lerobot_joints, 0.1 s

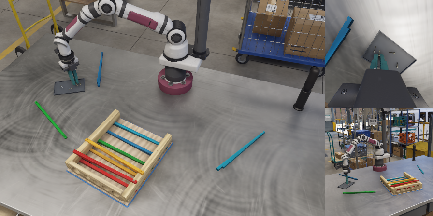R joints 69 58 74 -14 56 -147, 176 -466 777, 0 0 -100, 89 -46 0, 6. Camera 1027 354 1741, -63 -26 -73, -36 93 -2
{"j1.pos": 69.4, "j2.pos": 57.9, "j3.pos": 73.9, "j4.pos": -14.4, "j5.pos": 56.1, "j6.pos": -146.6, "grip.pos": 8}

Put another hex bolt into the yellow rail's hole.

{"j1.pos": 69.0, "j2.pos": 57.7, "j3.pos": 72.0, "j4.pos": -14.2, "j5.pos": 59.7, "j6.pos": -146.2, "grip.pos": 0}
